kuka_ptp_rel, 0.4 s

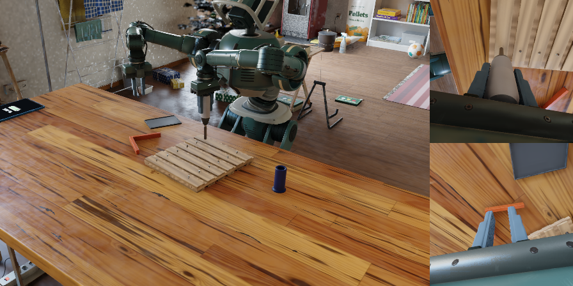R joints 116 69 -105 117 -77 94 -14, 385 -301 944, 0 1 -100, -88 47 1, 23. L joints 111 12 -97 116 -73 80 -4, 305 -15 920, 1 2 -100, 97 -25 0, 37. Torso joints 295. Base. Camera 1589 964 1592, -72 -52 -45, -59 80 2

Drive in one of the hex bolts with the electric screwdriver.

L: GRIP(0.3)
